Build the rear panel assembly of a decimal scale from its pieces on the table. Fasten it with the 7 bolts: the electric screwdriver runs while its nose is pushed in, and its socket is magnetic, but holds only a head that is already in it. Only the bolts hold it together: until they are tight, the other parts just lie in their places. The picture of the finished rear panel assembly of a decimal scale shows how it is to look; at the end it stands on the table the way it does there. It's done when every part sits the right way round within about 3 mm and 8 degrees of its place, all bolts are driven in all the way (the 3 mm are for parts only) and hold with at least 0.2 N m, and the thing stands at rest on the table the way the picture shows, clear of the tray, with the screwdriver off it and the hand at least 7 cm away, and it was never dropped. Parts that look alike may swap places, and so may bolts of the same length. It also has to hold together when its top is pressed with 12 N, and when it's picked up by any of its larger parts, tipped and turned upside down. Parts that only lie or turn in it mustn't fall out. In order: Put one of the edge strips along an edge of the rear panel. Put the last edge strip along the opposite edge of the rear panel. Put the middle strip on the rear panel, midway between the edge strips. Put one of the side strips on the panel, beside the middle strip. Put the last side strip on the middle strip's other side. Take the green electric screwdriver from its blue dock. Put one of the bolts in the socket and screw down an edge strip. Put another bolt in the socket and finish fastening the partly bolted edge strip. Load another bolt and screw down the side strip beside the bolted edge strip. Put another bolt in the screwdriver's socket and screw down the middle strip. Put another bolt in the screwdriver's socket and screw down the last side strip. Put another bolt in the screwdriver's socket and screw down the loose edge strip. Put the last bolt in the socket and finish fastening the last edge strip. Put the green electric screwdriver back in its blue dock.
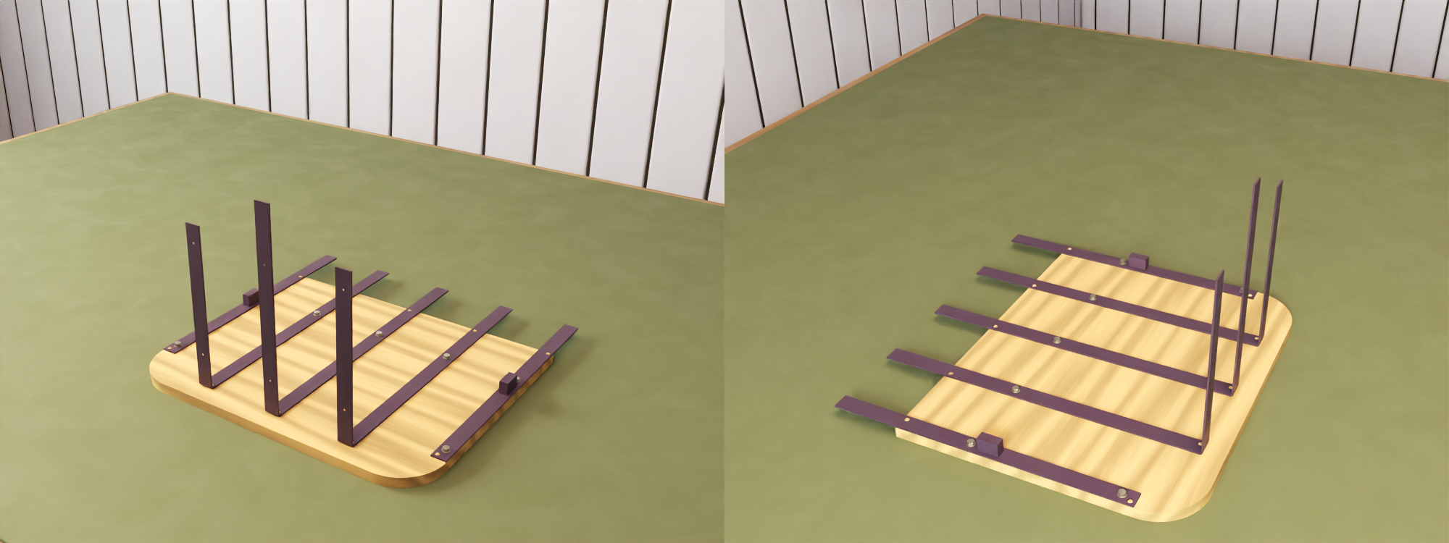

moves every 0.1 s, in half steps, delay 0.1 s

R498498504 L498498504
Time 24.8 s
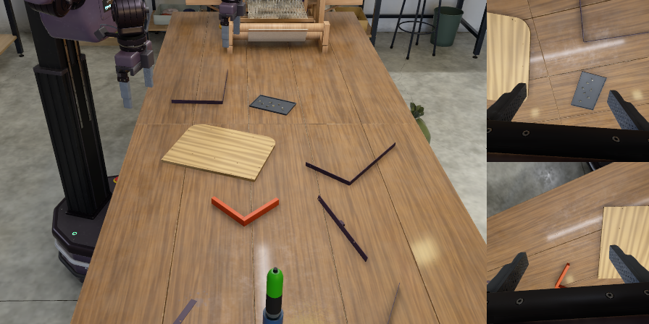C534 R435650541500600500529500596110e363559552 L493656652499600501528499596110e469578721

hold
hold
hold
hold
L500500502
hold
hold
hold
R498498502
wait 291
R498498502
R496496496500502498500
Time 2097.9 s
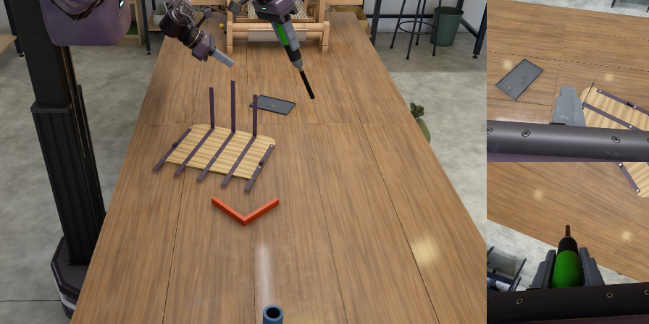C534 R530617539542591500455521587030e440553498 L494664621579561504505500400000e449626709

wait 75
L500500504
L507512511507508507500
L518524522516520514514
L523532531520526518507
L524532533522526519500
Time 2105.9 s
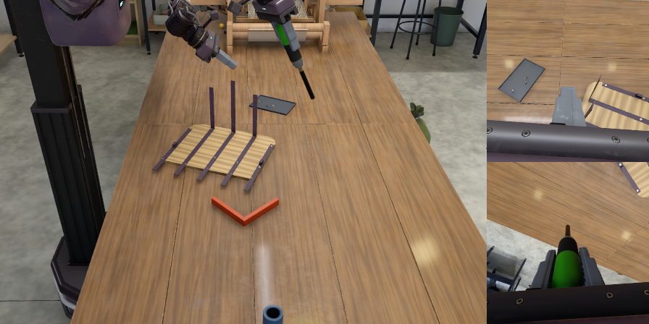C534 R530617539542591500455521587030e440553497 L497669625573568501492510401000e438633712

L526534533524528519508
L530536534526530519500
L532540540530532522500
L535544546531536526505
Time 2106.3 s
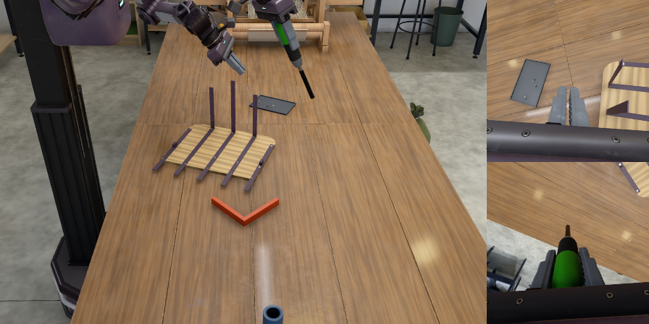C534 R530616539542591500455521587030e440553498 L504677633561579500467526409006e416652701

L540550555535540528500
L541556559535544530500
L544556557529548532500e546516399
L544556555524552533500
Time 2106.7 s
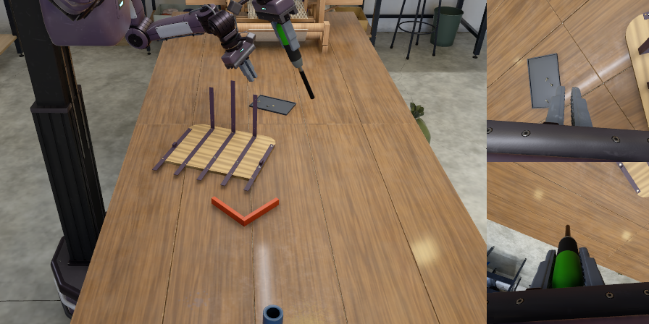C534 R530617539542591500455521587030e440553498 L513690645542591503433533434008e416661676

L542554553520556535500
L539550549514556534500
L537544545512552532500
L529538542511542525500
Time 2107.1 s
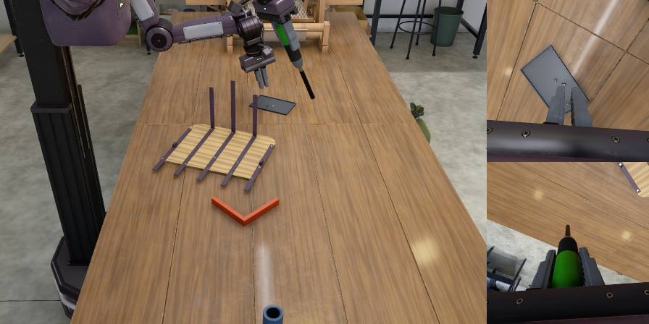C534 R530617539542591500455521587030e440553498 L523701655519598502406519472008e438654671

L511520529507520513500
L496504514
hold
L496496500500500500500
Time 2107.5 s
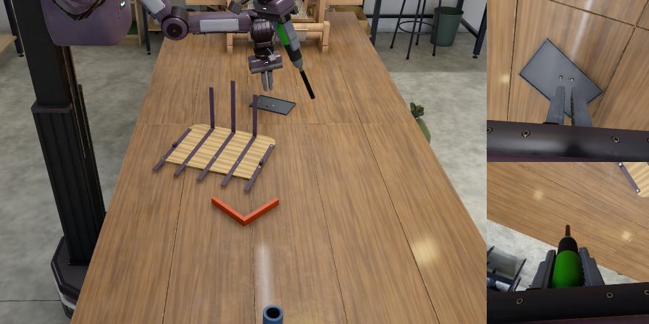C534 R530616539542591500455521587030e439553497 L525704659513599504403514481008e444650676

hold
hold
hold
hold
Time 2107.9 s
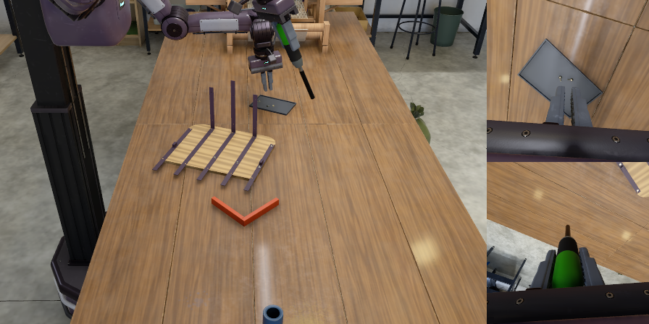C534 R530617539542591500455521587030e440553497 L525704659513599504403513482008e444649676

hold
hold
hold
hold
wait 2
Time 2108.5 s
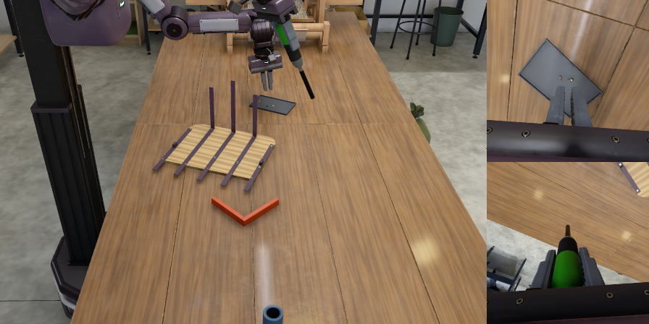C534 R530617539542591500455521587030e440553497 L525704659513599504403513482008e444649676

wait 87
L502502504500504502500e518482520
L509510511503514508500
L514516518505522513500e561436547
L514516520503520512500e565424548
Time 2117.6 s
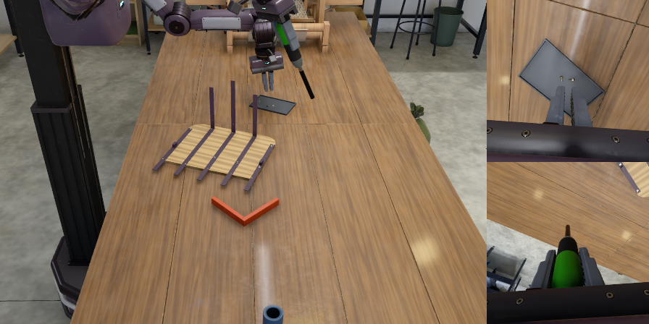C534 R530617539542591500455521587030e439553497 L527706660509599504401509489008e451642683

L512514521503518512500e561420531
L508516521503516510500
L506524519503512506500
L502530514504508504500
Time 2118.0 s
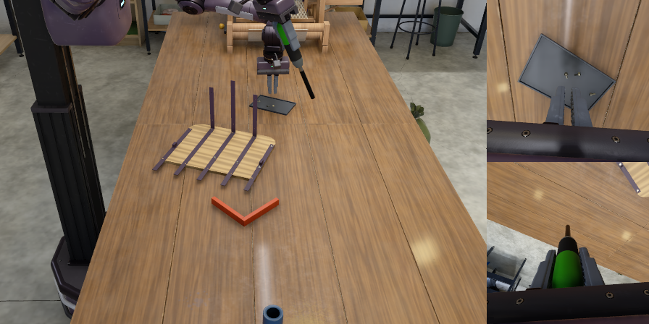C534 R530617539542591500455521587030e439553497 L530711664501600507400501502008e462627688

L501528508
L498520502
L496508500
hold
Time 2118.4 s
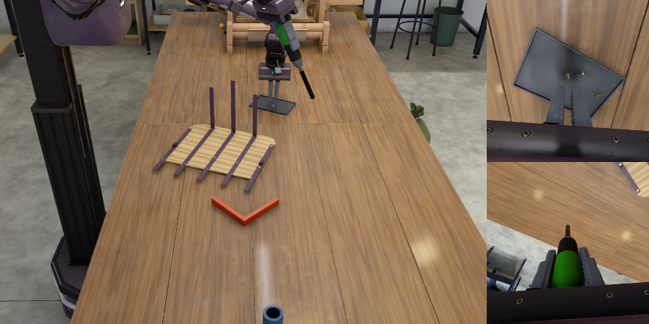C534 R530617539542591500455521587030e439553497 L530716666499600508400499504008e465624686

hold
hold
hold
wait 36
L496504500506498501500e515490478
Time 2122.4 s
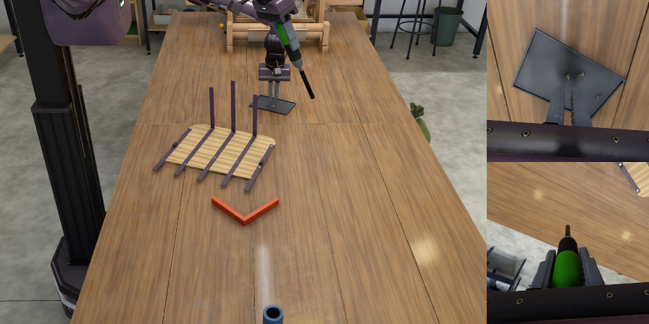C534 R530617539542591500455521587030e439553497 L530716666500600508400499504008e465624686

L496512496518496500503
L499512492526494499500
L497514492526494499500
L496512498520496498500e512494435
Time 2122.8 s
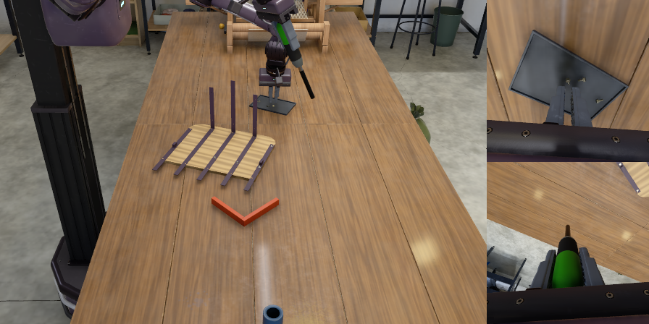C534 R530617539542591500455521587030e439553497 L530720664499597524400499500011e468623675

L495510505
L497506508502500498500
hold
L494498503
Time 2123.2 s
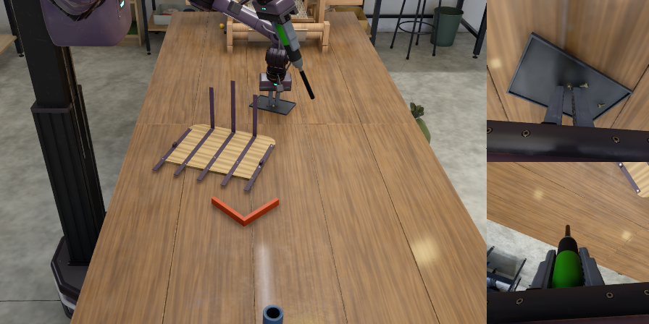C534 R530617539542591500455521587030e439553497 L531722665499596528400499499011e469623671

hold
hold
hold
hold
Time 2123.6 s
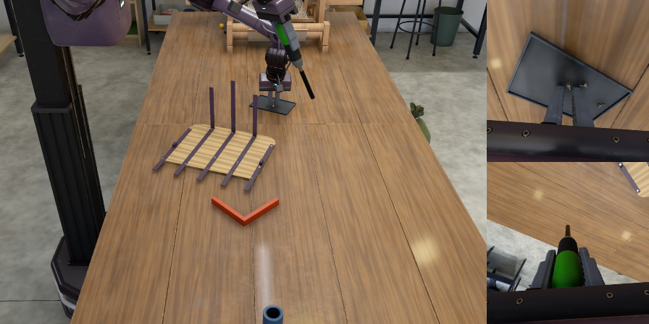C534 R530617539542591500455521587030e439553497 L530722665499596528400499500011e469623671

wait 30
L496500502
L494502501500500500497
L494502501500500500509
hold
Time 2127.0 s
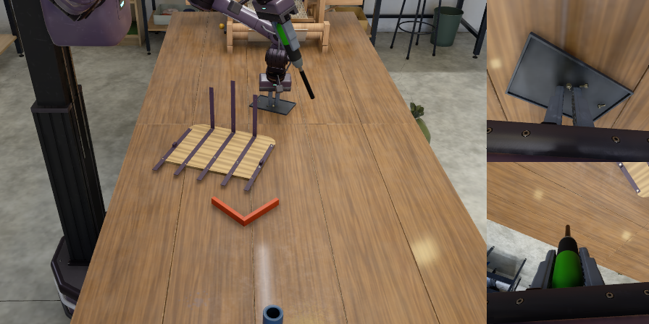C534 R530617539542591500455521587030e439553497 L530722665499596529400499499011e469623671

hold
L494500501500500500497
L494500501500500500497
L496500502500500500497
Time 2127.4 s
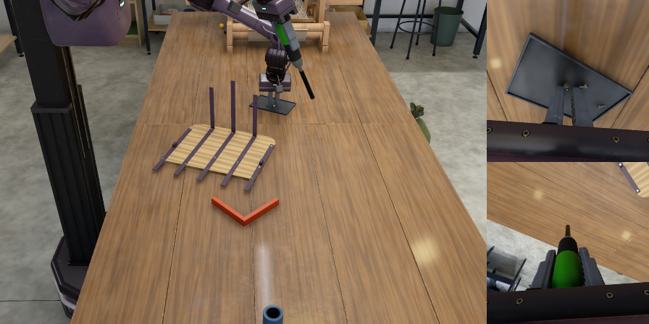C534 R530617539542591500455521587030e439553497 L530722665499596529400500499010e469623671

hold
L494500503498500500497
hold
hold
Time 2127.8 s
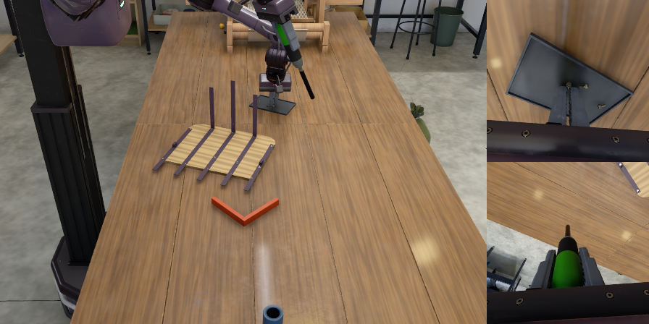C534 R530617539542591500455521587030e439553497 L531722665500596528400500499004e468623671

L496498502500500500509
L496498502500500500497
hold
hold
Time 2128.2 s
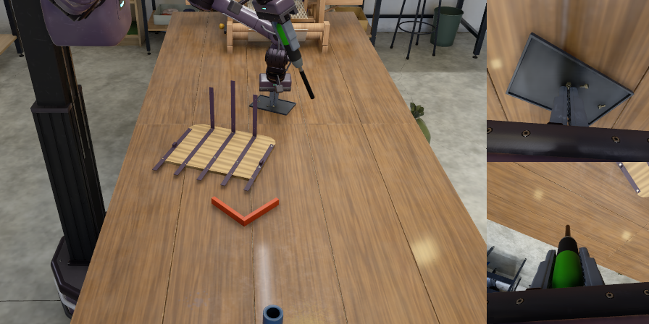C534 R530617539542591500455521587030e439553497 L531722665500596528400500499003e469623671

L496498504500500500509
hold
L494498501500500500509
hold
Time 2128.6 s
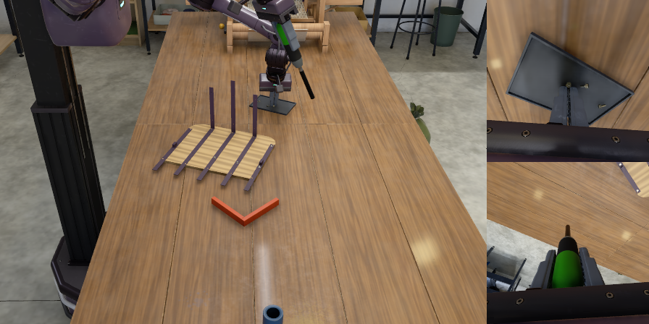C534 R530617539542591500455521587030e439553497 L531722665499596528400500499002e469623671

L496498502500500500507
hold
hold
hold
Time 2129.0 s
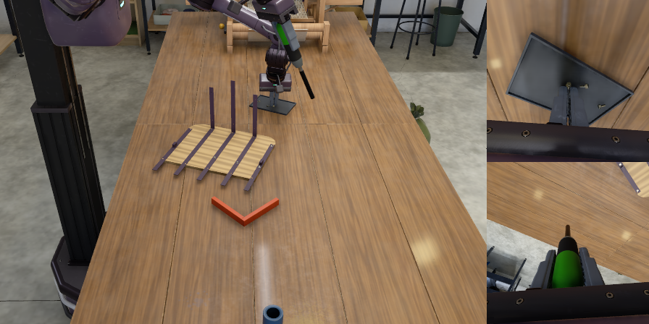C534 R530617539542591500455521587030e439553497 L531722665499596528400499499002e469623670

hold
hold
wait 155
L494492501498500498490
L494470501
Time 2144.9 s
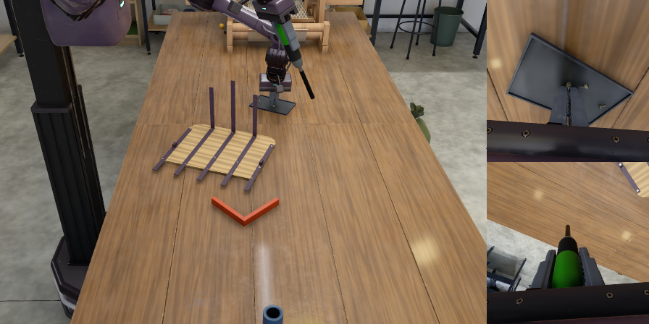C534 R530617539542591500455521587030e439553497 L531722665500596528400500500002e468623672

L494446501496500500500
L491424495490498499500
R493498505498498500500 L487410490482496496500e500466566
R482506512496486502500 L485400486478496495500e500448570
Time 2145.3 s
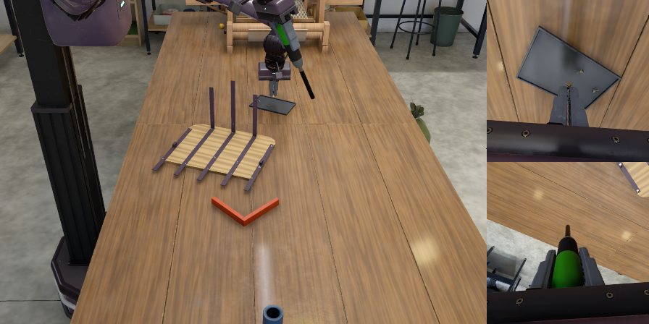C534 R530617539542591500455521587030e439553497 L530707663502598521400503498002e468618686

R469512523492474503500 L482394484476496497500e500434566
R456518529487464505500 L480392482474496497500e497428564
R448524534485454506500 L474398477474496497500e489434559
R441530539483448508500 L462408463472496497500e479442556
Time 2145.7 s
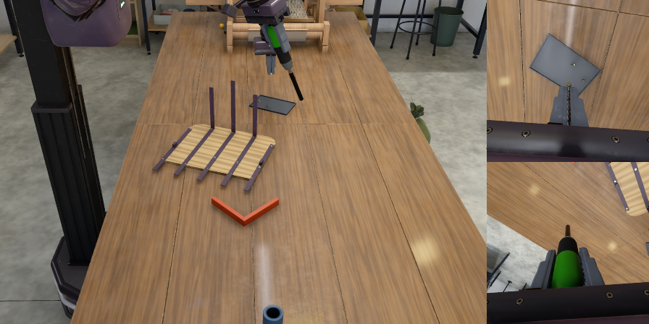C534 R521621545538592502432526569030e438554496 L526684659505600503400506495002e466604702

R437532543481446510500 L448424448470496497500e474448553
R436532545481444510500 L433452436470496497500e470458549
R437532543481442508500 L420478428470496497500e471474541
R435530543481442508500 L414492424472498499500
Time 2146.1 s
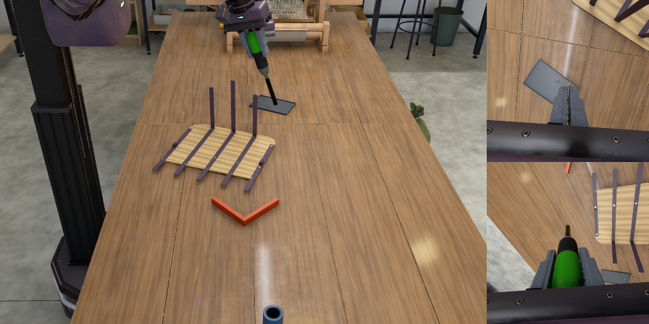C534 R508629554531595503409528529030e438553497 L512673646509598482401508490002e459594713

R435530543481444510500 L414496424472498499500
R437532543481444510500 L414496424472496499500
R439532543483442508500e523486527 L416496426474496497500
R439532543487442509500 L416498426474498497500
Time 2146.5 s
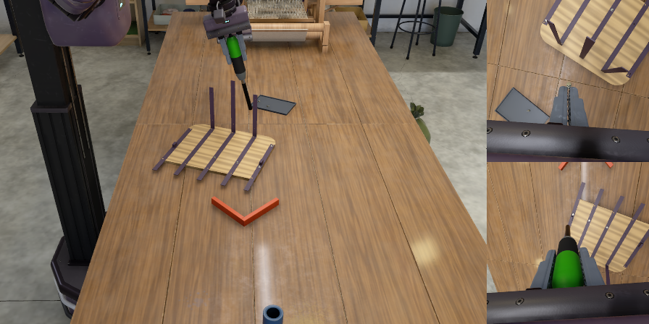C534 R494637564523597501404523483030e442550502 L493672629512593464401507486002e453599719

R439532543489442509500 L416498424474498497500
R437532543491440507500 L416496424474496497500
R437532543493440507500e521494527 L418496426474496497500
R437532543495440509500 L420502426474498499500
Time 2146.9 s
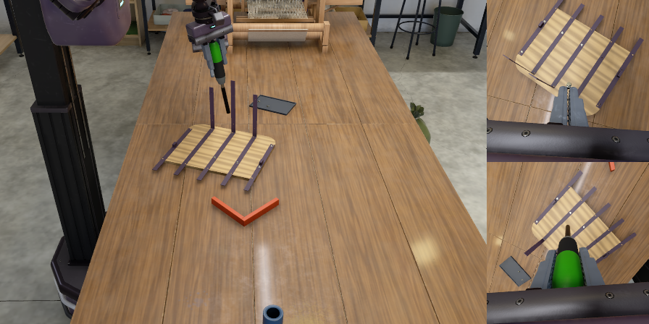C534 R481644573516599503421514441030e447549507 L475672613515584447402506483002e449605721

R437530543493442509500 L422514429472498499500
R437532543493442509500 L431542436470498497500
R439532541495442509500e531498546 L445566449468496496500
R441528539495444509500 L463582468470496499500
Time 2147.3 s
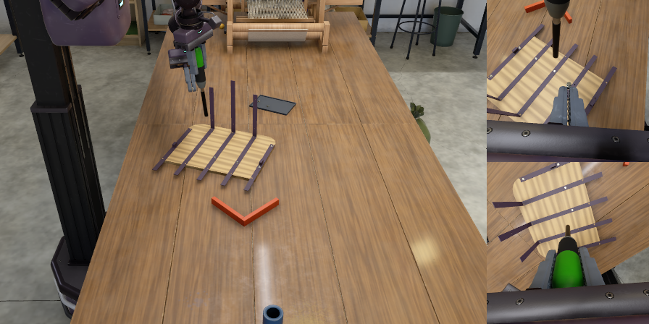C534 R467652582507600503454506411030e454548516 L461681598517570430402503480002e442618721

R444524536495448507500 L476590483474498497500
R448522532495454505500 L483586488478498497500e477542487
R457522527497460506500 L487576488482498498500
R470526519497472506500 L489566489484500498500
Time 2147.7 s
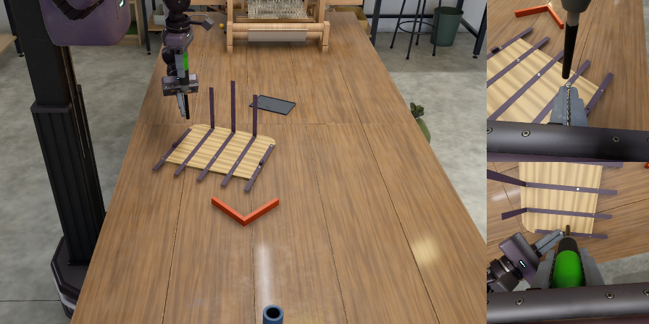C534 R457658590501600501489501401030e460549527 L457699594519557420403500477002e436628718

R481532510498482502500 L491556491486500498500
R489530505 L495544495492500499500
R494524501500498500500 L496534498
R498512498 L496518500
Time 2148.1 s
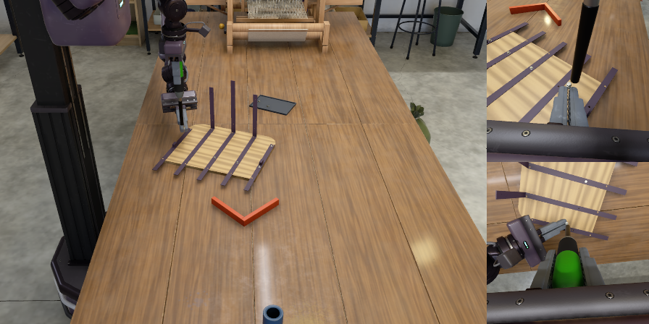C534 R454665592500600500497500400030e464553533 L456709593519551416403499478002e434633715

hold
R498498498
hold
hold
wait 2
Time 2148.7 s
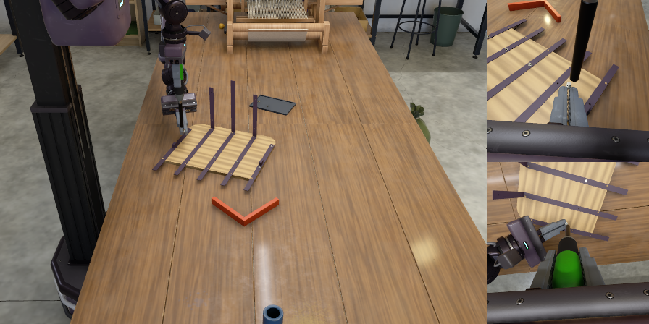C534 R454665591500600500497500400030e465553533 L455710593519551416403499478002e434634715

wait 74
R498498500e498496502
R504504504
R507508507
hold
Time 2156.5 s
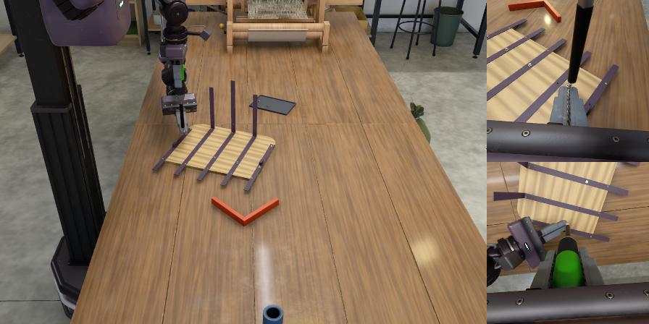C534 R455666592500600500497500400030e465553534 L455710593519551416403499478002e434634715

hold
hold
hold
hold
